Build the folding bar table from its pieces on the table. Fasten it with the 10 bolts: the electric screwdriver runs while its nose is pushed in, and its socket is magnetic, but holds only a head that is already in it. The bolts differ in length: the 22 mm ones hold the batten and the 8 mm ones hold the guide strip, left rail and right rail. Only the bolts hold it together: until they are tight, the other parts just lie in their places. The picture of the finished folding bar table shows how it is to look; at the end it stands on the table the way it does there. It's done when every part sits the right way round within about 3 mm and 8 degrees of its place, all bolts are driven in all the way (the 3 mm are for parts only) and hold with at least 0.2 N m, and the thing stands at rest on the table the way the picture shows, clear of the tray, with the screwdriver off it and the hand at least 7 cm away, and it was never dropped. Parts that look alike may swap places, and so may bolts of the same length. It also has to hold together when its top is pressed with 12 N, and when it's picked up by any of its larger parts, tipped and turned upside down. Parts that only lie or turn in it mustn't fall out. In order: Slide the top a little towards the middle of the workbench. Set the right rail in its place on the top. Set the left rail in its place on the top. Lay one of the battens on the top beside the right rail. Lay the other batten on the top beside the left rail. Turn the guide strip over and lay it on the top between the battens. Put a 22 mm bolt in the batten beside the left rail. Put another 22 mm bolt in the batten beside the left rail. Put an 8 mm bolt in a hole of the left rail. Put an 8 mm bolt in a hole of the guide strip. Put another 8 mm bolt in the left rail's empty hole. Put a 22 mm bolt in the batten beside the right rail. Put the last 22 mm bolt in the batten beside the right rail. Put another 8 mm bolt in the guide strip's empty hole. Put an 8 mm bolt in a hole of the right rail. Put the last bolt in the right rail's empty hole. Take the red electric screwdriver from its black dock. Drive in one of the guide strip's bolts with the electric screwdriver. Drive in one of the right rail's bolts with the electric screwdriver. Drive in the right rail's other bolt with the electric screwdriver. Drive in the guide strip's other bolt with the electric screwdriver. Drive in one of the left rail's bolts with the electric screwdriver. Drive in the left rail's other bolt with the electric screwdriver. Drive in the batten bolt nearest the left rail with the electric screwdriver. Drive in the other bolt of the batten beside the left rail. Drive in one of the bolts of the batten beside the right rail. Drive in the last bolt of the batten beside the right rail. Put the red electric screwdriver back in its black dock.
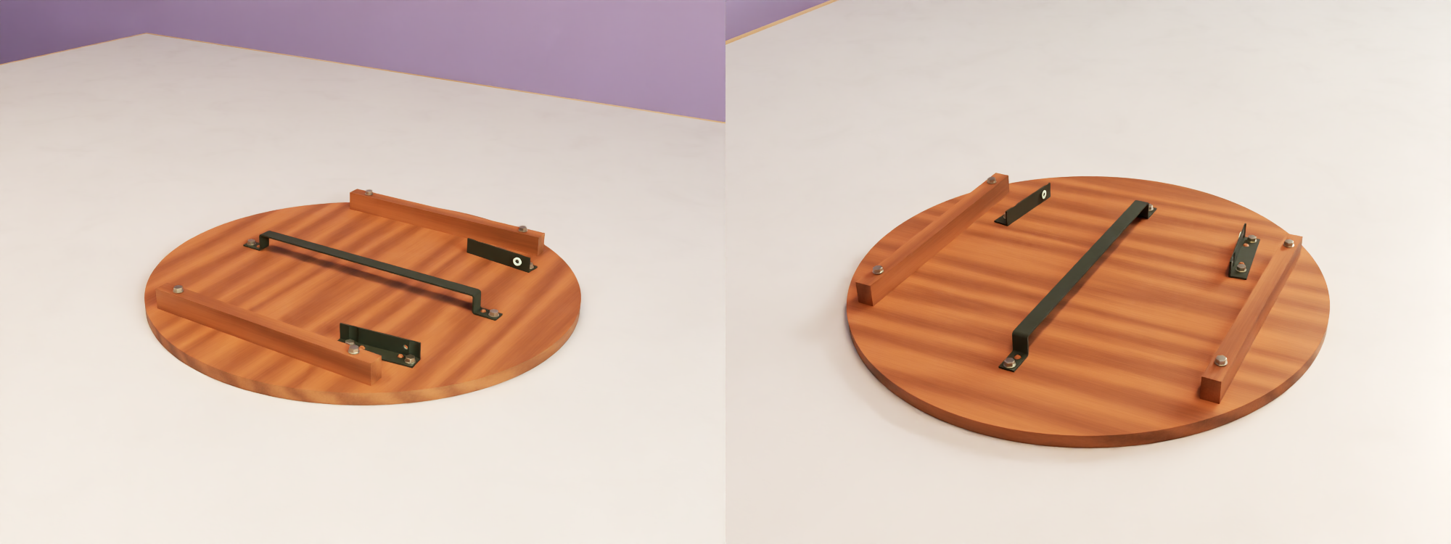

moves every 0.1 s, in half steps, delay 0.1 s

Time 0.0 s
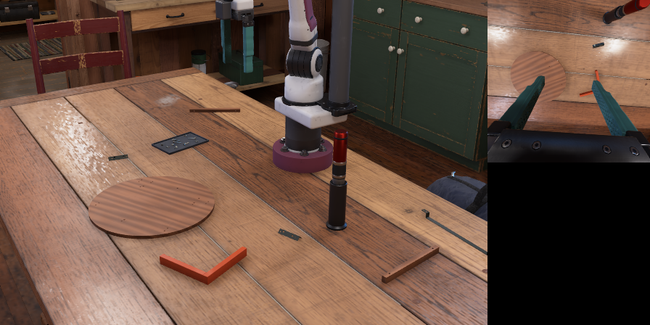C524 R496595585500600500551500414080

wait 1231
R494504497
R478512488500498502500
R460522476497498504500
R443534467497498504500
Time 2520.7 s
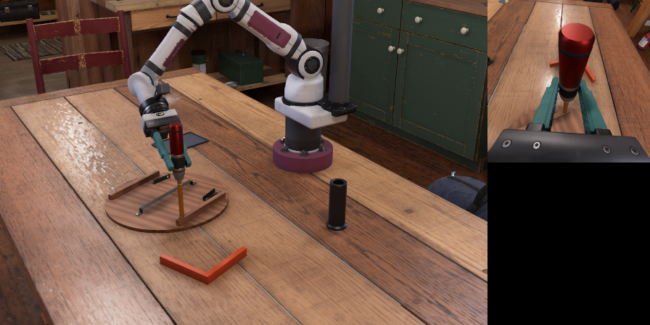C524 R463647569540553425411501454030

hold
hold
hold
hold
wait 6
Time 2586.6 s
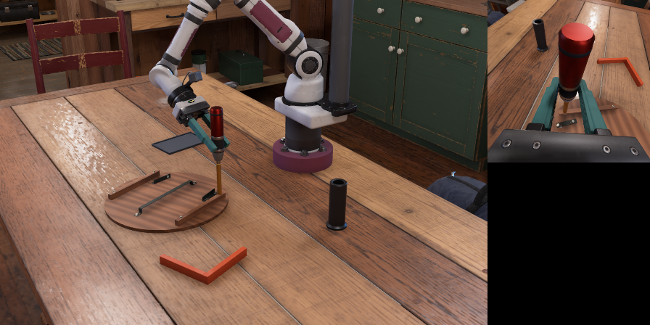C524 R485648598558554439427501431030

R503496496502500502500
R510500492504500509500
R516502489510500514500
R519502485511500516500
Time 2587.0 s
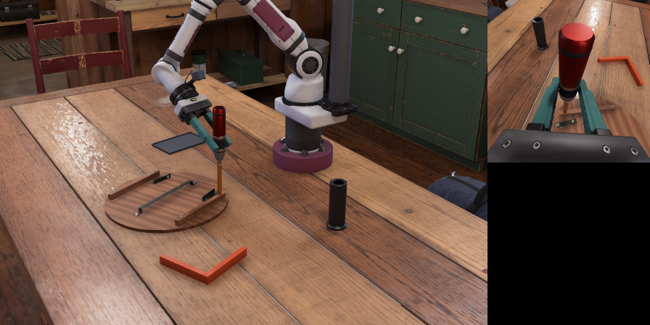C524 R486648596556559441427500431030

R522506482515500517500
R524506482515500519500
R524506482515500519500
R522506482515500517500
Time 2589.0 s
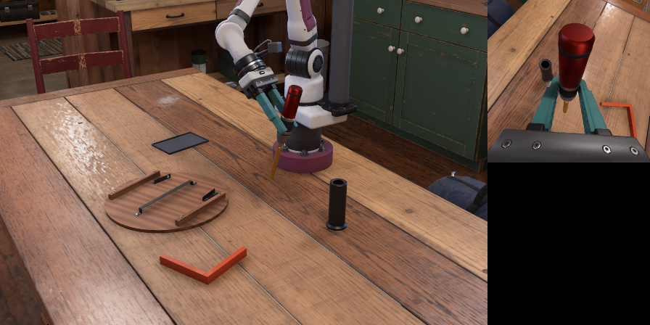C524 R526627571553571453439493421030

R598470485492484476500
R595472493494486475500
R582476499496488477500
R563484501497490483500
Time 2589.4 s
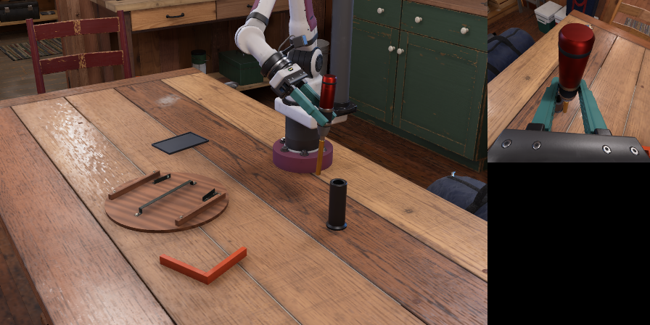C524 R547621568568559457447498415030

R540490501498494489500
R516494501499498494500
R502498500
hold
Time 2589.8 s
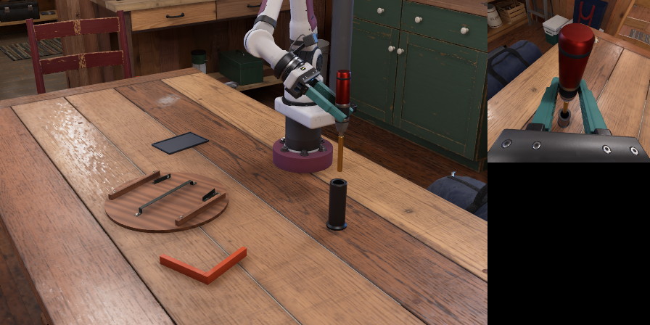C524 R554619569574554459451501413030

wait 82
R500500500
R500514500
R498530500500500502500
R498544500
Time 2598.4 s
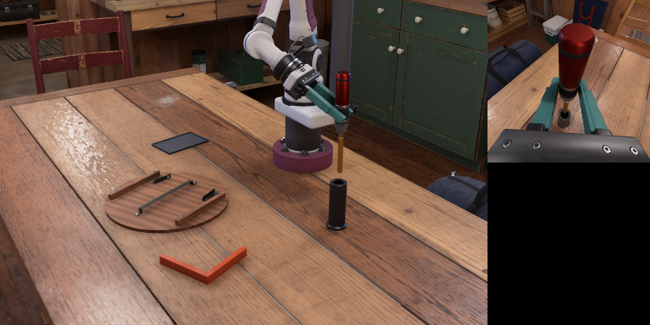C524 R554620569574553459451501413030

R500554500
R500566498
R500574498
R500572500
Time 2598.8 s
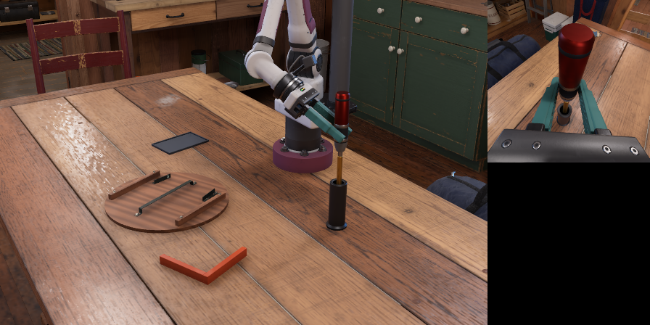C524 R554632568573554459451500413030

R500564502
R500548502
R498532500
R498522500
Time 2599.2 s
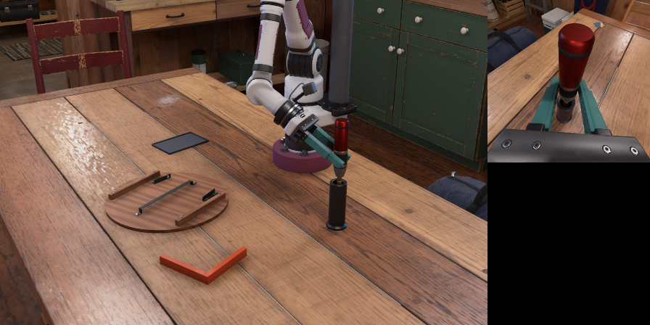C524 R555647568573554459451500413030

R500516502
R500514500
R500514500502500500500
R500510500
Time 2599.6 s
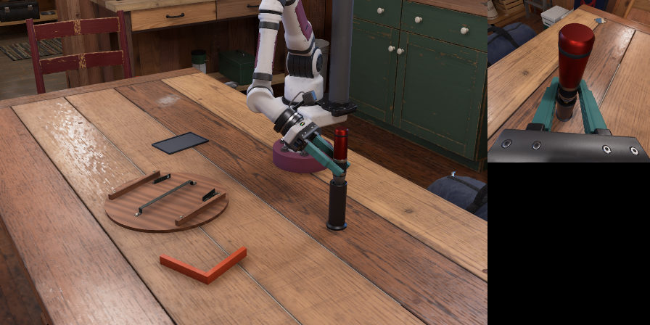C524 R554651568573554459450500413030

hold
hold
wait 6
R502502498498500500526
hold
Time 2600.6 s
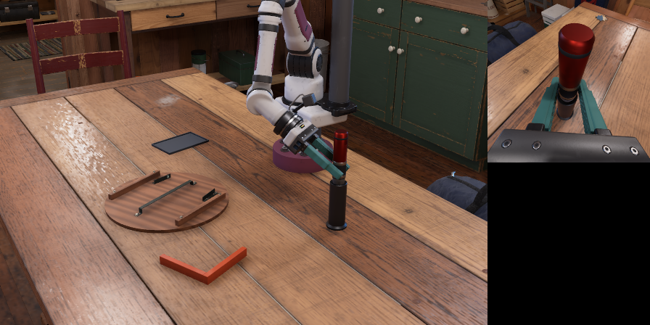C524 R554652568573555459451501413030

hold
hold
hold
hold
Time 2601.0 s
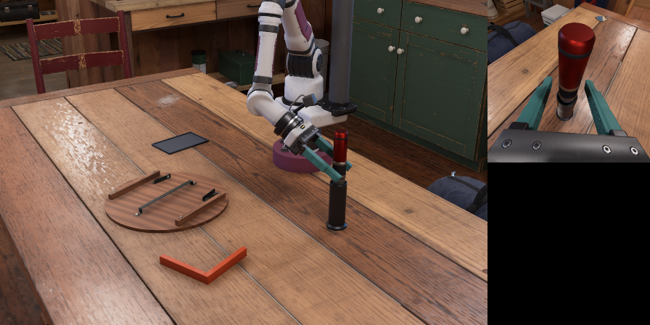C524 R555653568573555459451500413056

R493500503
R475500512
R457500523
R443498532
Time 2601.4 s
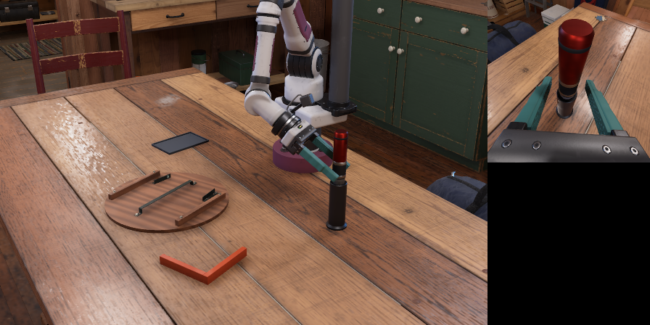C524 R552653569573554459451500413056

R441500536
R450502531
R464502522
R482502511
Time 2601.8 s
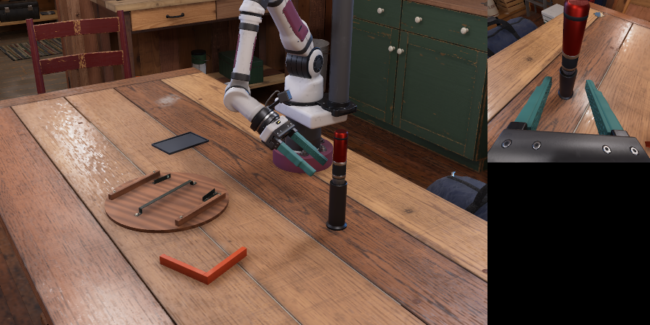C524 R540652576573554458450500413056

hold
R500500500
hold
hold
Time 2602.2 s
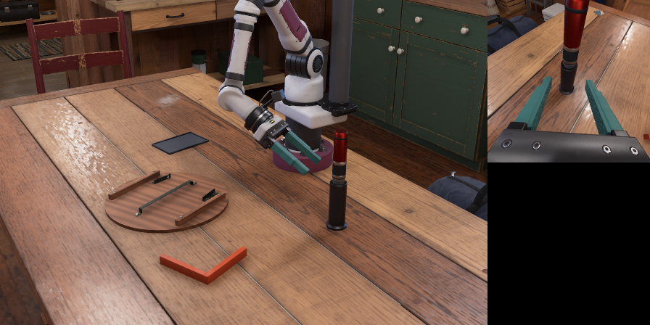C524 R538653578573554459451500413056

hold
hold
hold
hold
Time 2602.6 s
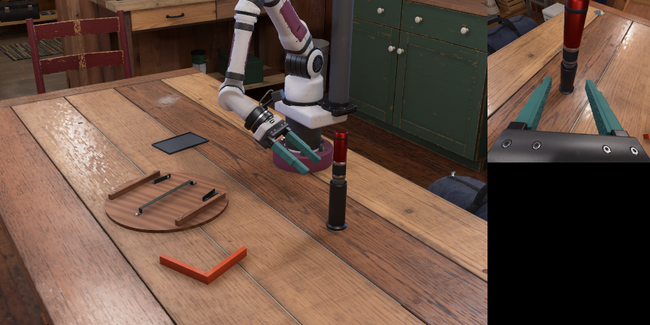C524 R538653578573554459451500413056

hold
hold
hold
hold
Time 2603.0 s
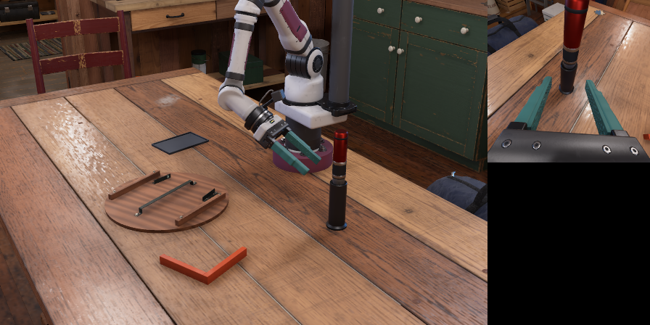C524 R538653578573554459451500413056

done
